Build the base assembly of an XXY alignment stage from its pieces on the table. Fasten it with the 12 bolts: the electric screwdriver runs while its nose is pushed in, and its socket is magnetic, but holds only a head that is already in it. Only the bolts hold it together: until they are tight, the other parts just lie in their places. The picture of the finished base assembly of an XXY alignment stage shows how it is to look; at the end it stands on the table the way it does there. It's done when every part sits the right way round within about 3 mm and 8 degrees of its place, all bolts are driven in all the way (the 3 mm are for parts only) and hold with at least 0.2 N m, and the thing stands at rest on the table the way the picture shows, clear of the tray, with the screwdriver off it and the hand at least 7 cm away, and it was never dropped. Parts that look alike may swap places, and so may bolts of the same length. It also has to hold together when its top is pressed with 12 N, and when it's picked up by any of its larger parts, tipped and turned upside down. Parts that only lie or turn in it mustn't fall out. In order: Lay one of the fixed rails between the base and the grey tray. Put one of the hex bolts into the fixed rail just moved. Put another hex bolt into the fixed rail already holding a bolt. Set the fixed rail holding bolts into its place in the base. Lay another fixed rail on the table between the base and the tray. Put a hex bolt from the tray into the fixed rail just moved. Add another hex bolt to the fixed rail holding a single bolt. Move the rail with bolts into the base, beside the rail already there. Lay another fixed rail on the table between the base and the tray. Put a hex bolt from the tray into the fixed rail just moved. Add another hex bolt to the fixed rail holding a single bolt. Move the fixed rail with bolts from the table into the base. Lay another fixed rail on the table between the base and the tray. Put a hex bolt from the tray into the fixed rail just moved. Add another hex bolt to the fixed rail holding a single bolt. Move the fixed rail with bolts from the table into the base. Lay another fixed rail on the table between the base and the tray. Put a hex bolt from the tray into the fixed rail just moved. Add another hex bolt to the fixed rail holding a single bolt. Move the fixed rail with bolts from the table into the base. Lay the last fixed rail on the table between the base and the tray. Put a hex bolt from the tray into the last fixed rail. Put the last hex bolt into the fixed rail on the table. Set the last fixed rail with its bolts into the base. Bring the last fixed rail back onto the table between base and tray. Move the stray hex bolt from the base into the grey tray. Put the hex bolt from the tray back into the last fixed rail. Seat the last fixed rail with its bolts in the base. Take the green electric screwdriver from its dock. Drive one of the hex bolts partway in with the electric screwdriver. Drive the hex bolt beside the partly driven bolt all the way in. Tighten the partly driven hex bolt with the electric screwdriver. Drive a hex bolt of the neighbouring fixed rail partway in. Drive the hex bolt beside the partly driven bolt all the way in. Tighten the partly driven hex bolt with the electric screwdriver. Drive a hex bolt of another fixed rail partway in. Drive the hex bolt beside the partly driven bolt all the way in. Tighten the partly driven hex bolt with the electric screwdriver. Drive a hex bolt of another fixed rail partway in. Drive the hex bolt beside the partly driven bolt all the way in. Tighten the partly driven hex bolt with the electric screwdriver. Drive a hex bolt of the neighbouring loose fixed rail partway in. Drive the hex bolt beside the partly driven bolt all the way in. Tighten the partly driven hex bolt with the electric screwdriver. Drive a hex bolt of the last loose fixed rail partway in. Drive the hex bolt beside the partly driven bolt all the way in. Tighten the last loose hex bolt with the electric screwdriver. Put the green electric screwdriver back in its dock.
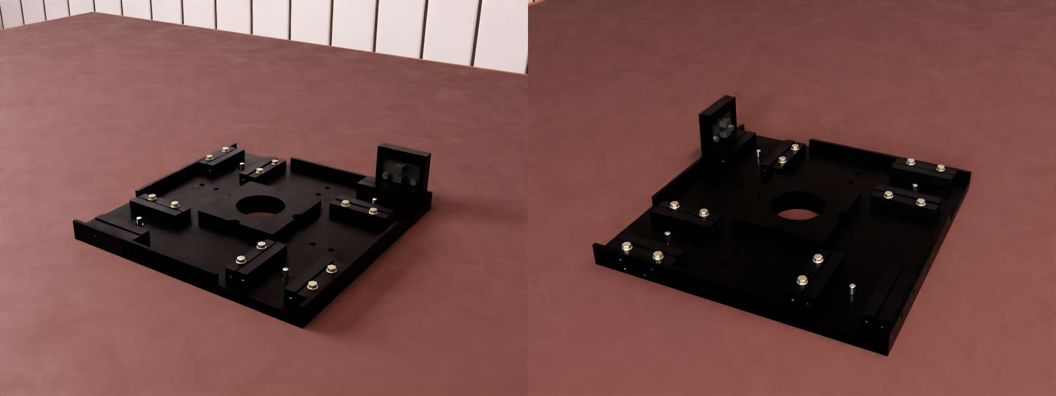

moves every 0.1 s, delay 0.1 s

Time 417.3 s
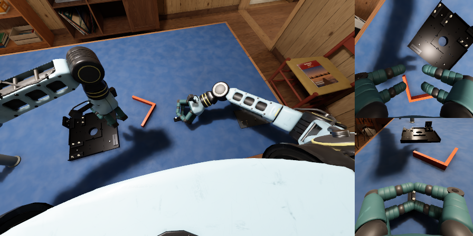C565 R498644322417551478474500597000t519494609i519506609m481504608r481495608e597592282 L439613301488598484420500560026t519521609i519479609m481479609r481521609e386561263

R499503499
R499503499
hold
R499502499
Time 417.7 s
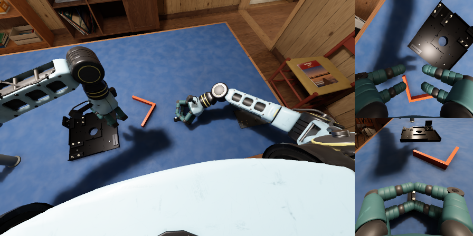C565 R497645322417551478474500597000t519494609i519506609m481504608r481495608e597593282 L439613301488598484420500560026t519521609i519479609m481479609r481521609e386561263

hold
R499501499
R499500499
R498500499500500501500
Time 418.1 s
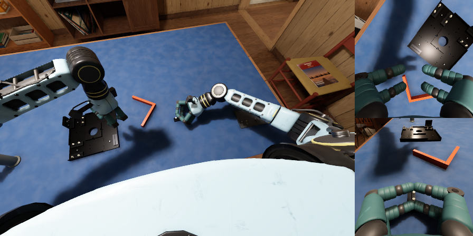C565 R497645322417551478474500597000t519494609i519506609m481504608r481495608e596593282 L439613301488598484420500560026t519521609i519479609m481479609r481521609e386561263

R499499499499500503500
R499499499498500506500
R501498499497500510500
R501498499497500513500
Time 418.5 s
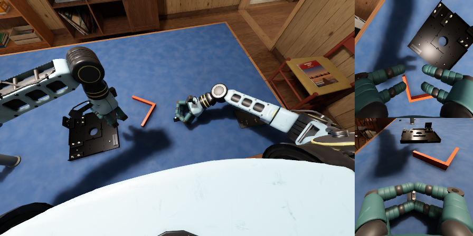C565 R497645322415547477474501597000t519494609i519506609m481504608r481495608e596594281 L439613301488598484420500560026t519521609i519479609m481479609r481521609e386561263

R503499499496500516500
R503498500496500517500
R504498500496501517500
R503498500496501517500
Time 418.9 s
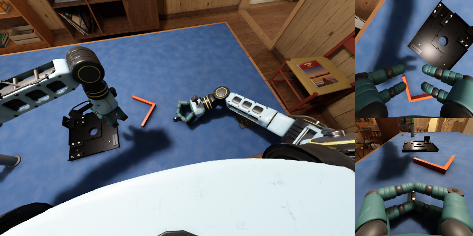C565 R498644322408530475474500597000t519494609i519506609m481504608r481495608e593598278 L439613301488598484420500560026t519521609i519479609m481479609r481521609e386561263

R503499500496501517500
R503500500496500514500
hold
R501499499499500505500
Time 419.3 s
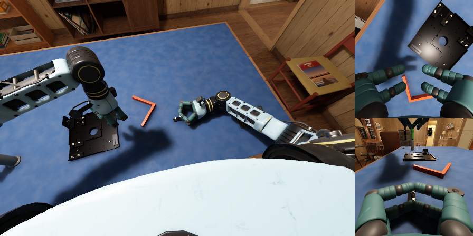C565 R498643322404515474474500597000t519494609i519506609m481504608r481495608e590602276 L439613301488598484420500560026t519521609i519479609m481479609r481521609e386561263

hold
hold
R500500499
hold
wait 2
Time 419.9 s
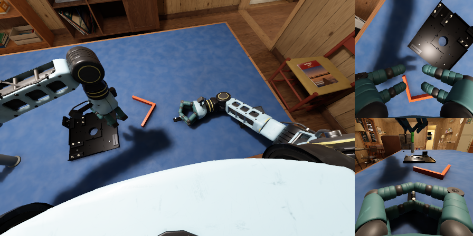C565 R498643322404513474474500597000t519494609i519506609m481504608r481495608e589602276 L439613301488598484420500560026t519521609i519479609m481479609r481521609e386561263

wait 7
Ri500496497m500499499 L501500499
Rt500500499i500499498m500501500r500499500 L505501500500502500500
Rt500496500i500504500m500506501r500495501 L512503502501503500500
Rt500493500i500507500m500508501r500492501 L522508506501507500500
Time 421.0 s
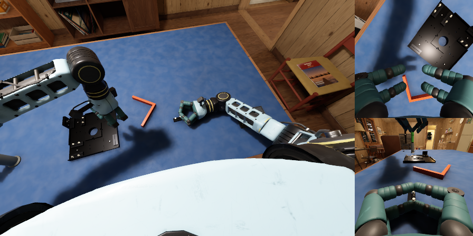C565 R498643322404513474474500597000t519494609i519506609m481505608r481495608e589602276 L439613302488598484420500560026t519521609i519479609m481479609r481521609e386561264

Rm500508501 L533512509501510500500
L544516512501513499500
Rr500497500 L552519514502515499500
R502499499 L558522515502517498500
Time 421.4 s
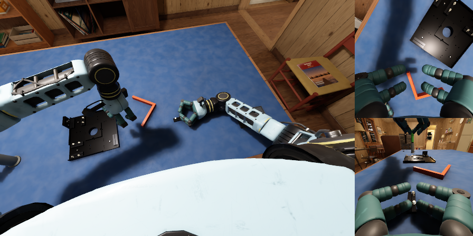C565 R498643322404513474474500597009t519487609i519513609m481513609r481488609e589602276 L449617305487598486427500568026t519521609i519479609m481479609r481521609e395564272

R503498500r500498501 L561525516502518498500
R506495500 L563526515502518497500
R508492501r500500501 L564525515503518497500
R512486502500500499500r500501500 L563525516503518497500
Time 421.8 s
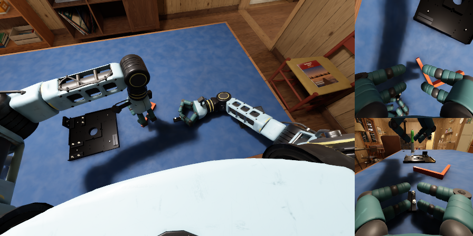C565 R499643322404513475474500597010t519487609i519513609m481513609r481486609e590602276 L468625310486598489441501581026t519521609i519479609m481479609r481521609e410568282

R515480503500500498500 L562524516503518497500e556507519
R520473504501499494500e524479504 L560524517503519497500
R525468505503499490500 L559523516502518497500
R530467506505499482500 L554522515502517497500
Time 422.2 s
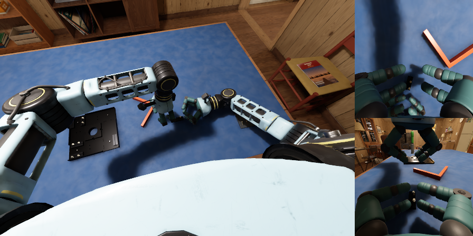C565 R503638323404515475474501597010t519487609i519513609m481513609r481487609e594599275 L484632315486599492455501589026t519521609i519479609m481479609r481521609e424570286

R534469506507498475500 L547519513502515497500
R538475506509498468500 L536515509502511498500
R542481505511498463500 L525510506502508498500
R545486505512498459500 L514506503
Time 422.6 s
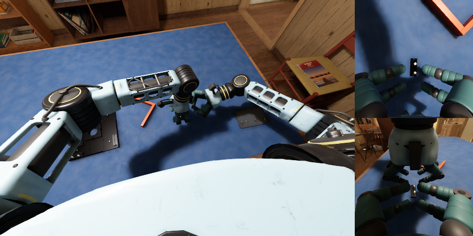C565 R515629326413543475473500596010t519487609i519513609m481513609r481487609e608582278 L501639320487599495471501596026t519521609i519479609m481479609r481521609e441572287

R548489505513498457500
R548491505514497457500
R549492506514498458500
R549492507513498462500
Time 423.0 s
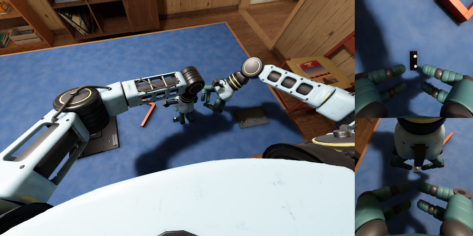C565 R531627327442579482470500596010t519487609i519513609m481513609r481487609e613569279 L503640321488599497474500597026t519521609i519479609m481479609r481521609e443573287

R550492508511499467500
R547494509508499475500
R542496508505499482500
R532498506
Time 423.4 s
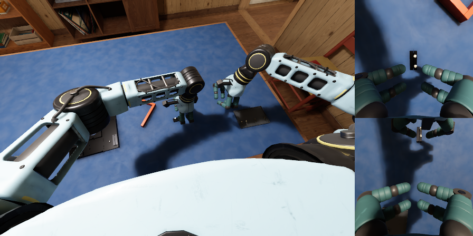C565 R547625330471595492469499595010t519487609i519513609m481513609r481487609e616563279 L503640321488599497474500597026t519521609i519479609m481479609r481521609e443573287

R523498504501499494500
hold
R506499500
hold
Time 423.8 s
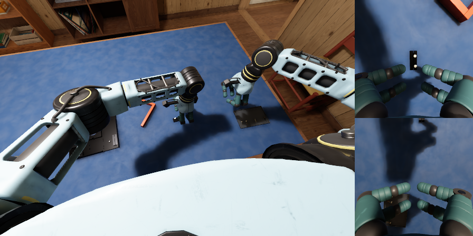C565 R554625332478597493468500595010t519487609i519513609m481513609r481487609e616561278 L503640321488599497474500597026t519521609i519479609m481479609r481521609e443573287

hold
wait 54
L497501498
L494503497
L488507496
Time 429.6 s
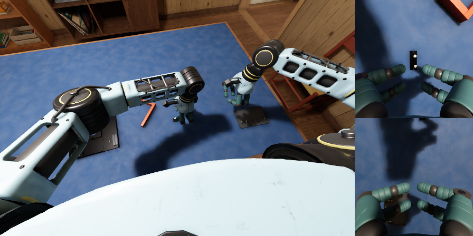C565 R555625332478597493468500595010t519487609i519513609m481513609r481487609e616561278 L503640321488599497474500597026t519521609i519479609m481479609r481521609e443573287

L483511495
L480514493
L480516493
L485516493
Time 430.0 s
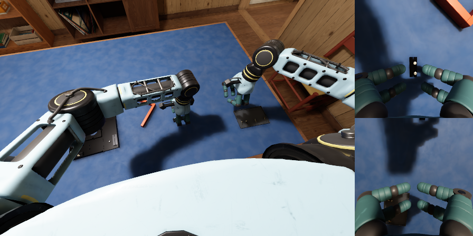C565 R554625332478597493468500595010t519487609i519513609m481513609r481487609e616561278 L498644319488599497474500597026t519521609i519479609m481479609r481521609e437575287

L490516494500499500500
L495514496
L498512497
L499508498
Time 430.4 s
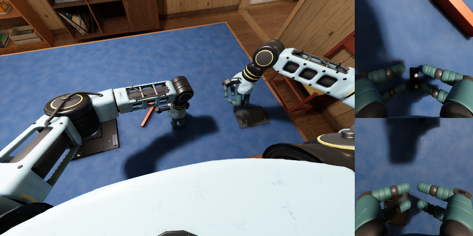C565 R555625332478597493468500595010t519487609i519513609m481513609r481487609e617561278 L495649318488599497474500596026t519521609i519479609m481479609r481521609e436577286

L499505499
L499503499
hold
hold
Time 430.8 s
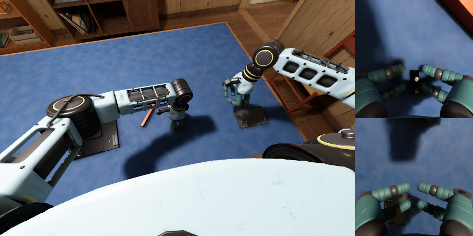C565 R555625332478597493468500595010t519487609i519513609m481513609r481487609e617561278 L495650318488599497473500596026t519521609i519479609m481479609r481521609e436578285

Lt500497500i500504500m500503500r500497500
Lt500495500i500505500m500505500r500495500
Li500505500
L500499499t500495500i500505500m500505500r500495500
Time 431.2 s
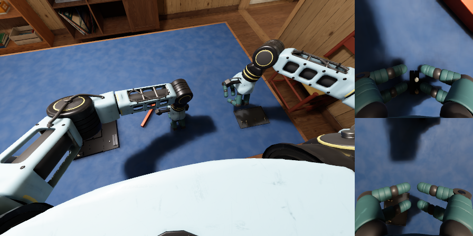C565 R555625332478597493468500595010t519487609i519513609m481513609r481487609e617561278 L495651318488599497473500596018t519517609i519483609m481482609r481517609e436578285

Lt500495500i500505500m500505500r500495500
Lt500495500i500505500m500505500r500495500
Lt500495500i500505500m500505500r500495500
Lt500495500i500505500m500505500r500501500
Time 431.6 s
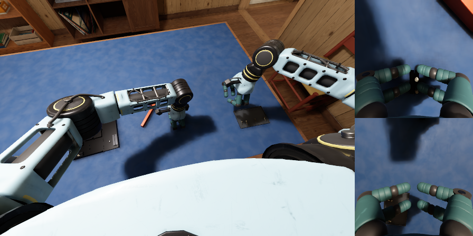C565 R555625332478597493468500595010t519487609i519513609m481513609r481487609e617561278 L495650318488599497473500596007t519511609i519488609m481488609r481512609e436578285

Lt500495500i500505500m500505500
Lt500495500i500505500m500499500
Lt500499500i500501500m500501500r500499500
Lt500499498i500503497m500504497r500495498
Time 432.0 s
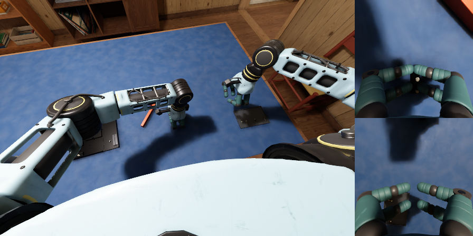C565 R555625332478597493468500595010t519487609i519513609m481513609r481487609e617561278 L495650318488599497473500596000t519506609i519493610m481489609r481514609e436578285

L499500499t500496496i500508494m500510495r500490495
Lt500493494i500511491m500513491r500487492
Lr500487491
hold
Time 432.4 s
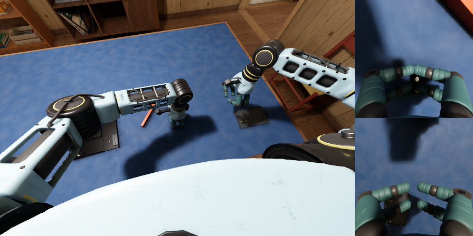C565 R555625332478597493468500595010t519487609i519513609m481513609r481487609e617561278 L495650318489599497473500596000t519505607i519495608m481490609r481513609e436578285

hold
hold
hold
hold
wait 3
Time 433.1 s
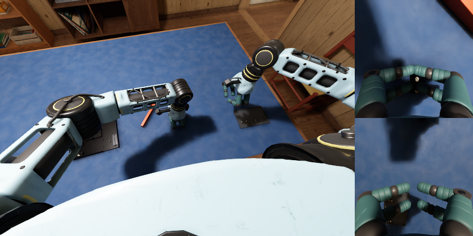C565 R555625332478597493468500595010t519487609i519513609m481513609r481487609e616561278 L495650318489599497473500596000t519505607i519495608m481490609r481513609e436578285

hold
hold
hold
L499500499
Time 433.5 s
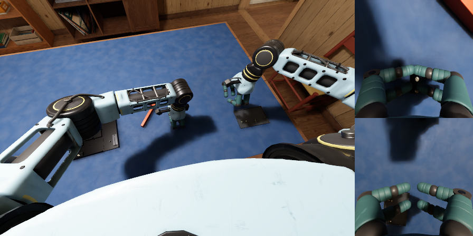C565 R555625332478597493468500595010t519487609i519513609m481513609r481487609e616561278 L495650318489599497473500596000t519505607i519495608m481490609r481513609e436578285

L499498499
L499496499
L498492499
L498488499
L496483498500499500500
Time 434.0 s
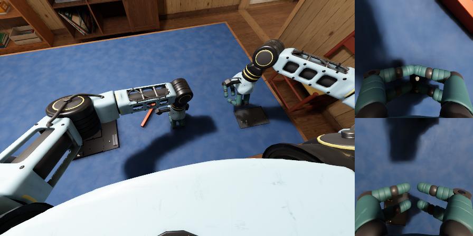C565 R555625332478597493468500595010t519487609i519513609m481513609r481487609e617561278 L495650318488599497473500596000t519505607i519495608m481489610r481513609e436577285

L495479497500497500500r500487491
L491476495500494500500t500496497
L486476493500492500500
L480476491500489500500e476490501
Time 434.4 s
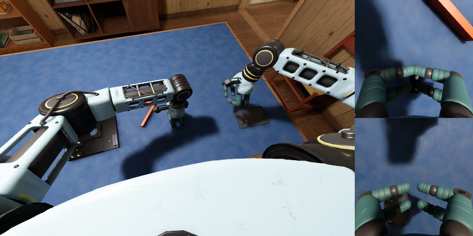C565 R555625332478597493468500595010t519487609i519513609m481513609r481487609e617561278 L493643317489599497470500595000t519504606i519496607m481489610r481513609e431575286

L475478489500486500500
L470482486500482500500
L466486485500479500500
L462491484499478500500
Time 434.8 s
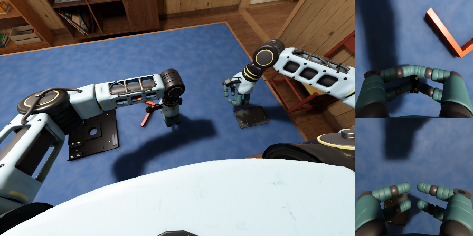C565 R555625332478597493468500595010t519487609i519513609m481513609r481487609e617561278 L486636314490599496456499590000t519504606i519496607m481489610r481512609e421572285

L461495483499477500500
L460498482499476500500
L460499481499475501500
L459499481499475501500
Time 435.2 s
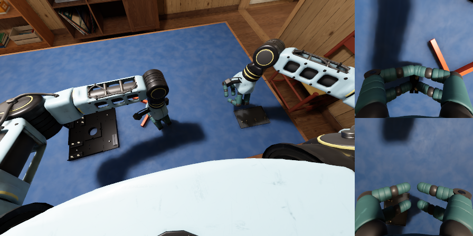C565 R555625332478597493468500595010t519487609i519513609m481513609r481487609e617561278 L475634309491599493435500576000t519504606i519496607m481489610r481512609e409573280

L459498481499476501500
L459499482499476500500
L460500482500476500500
L461501483500477500500i500507494
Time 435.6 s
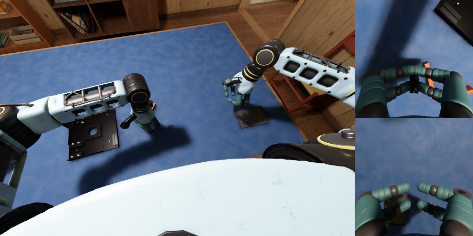C565 R555625332478597493468500595010t519487609i519513609m481513609r481487609e617561278 L462634303493599491418500557000t519504606i519496606m481490610r481512609e398573271

L462501483500477500500
L462500484499477500500e471492471
L461500484499477500500
L461500483499477501500
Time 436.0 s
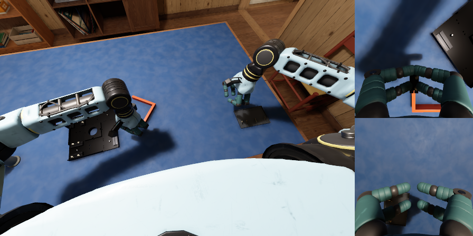C565 R555625332478597493468500595010t519487609i519513609m481513609r481487609e617561278 L451634298496599490406500535000t519504606i519496606m481490610r481512609e388571262

L462500482500477500500
L462500481500477500500
L462500482500478500500
L463501482499478500500
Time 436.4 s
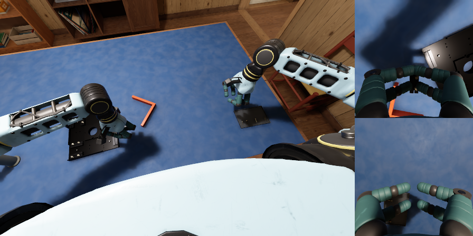C565 R555625332478597493468500595010t519487609i519513609m481513609r481487609e617561278 L439634293499599489401500511000t519504606i519496606m481490610r481512609e380568250

L463502484499478501500
L465504485500479501500
L468506486500481501500
L473507488500484500500
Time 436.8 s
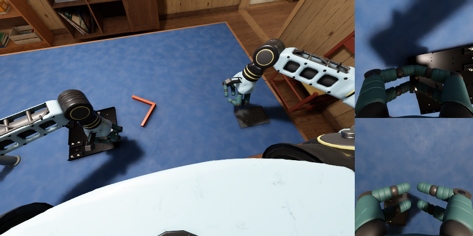C565 R555625332478597493468500595010t519487609i519513609m481513609r481487609e617561278 L428635289501599489401500487000t519504606i519496606m481490610r481512609e376565240

L478507490500487500500
L484506493500491500500
L490505495500494500500
hold
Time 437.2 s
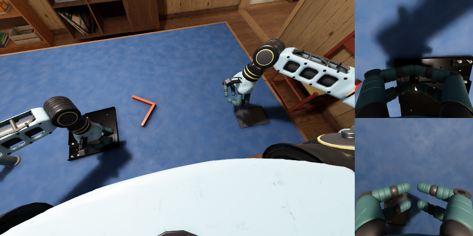C565 R555625332478597493468500595010t519487609i519513609m481513609r481487609e617561278 L422638286503599489403500474000t519504606i519496606m481490610r481512609e374563234

hold
L499500499
hold
hold
